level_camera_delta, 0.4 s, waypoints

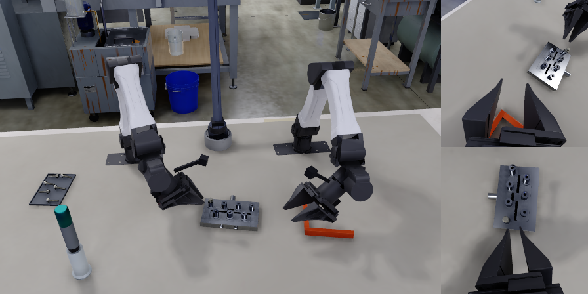R -68 784 847, 52 85 1, 14 -8 -99, 21. L 178 758 762, -71 65 -27, -34 1 94, 45. Camera 847, -1 58 81, 100 1 0

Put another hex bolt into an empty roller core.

R348496451472515529500 L500500500500500500500
